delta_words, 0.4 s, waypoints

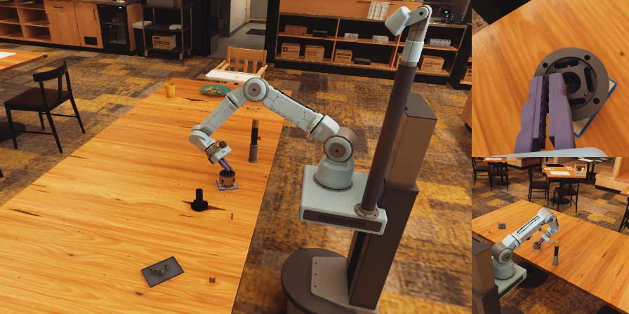R 0 807 1316, 68 58 -45, -55 0 -83, 4. Base. Camera 881, 2 49 87, 100 -4 0

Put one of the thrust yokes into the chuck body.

R down 1 tipaway 0 open 14 B500500500
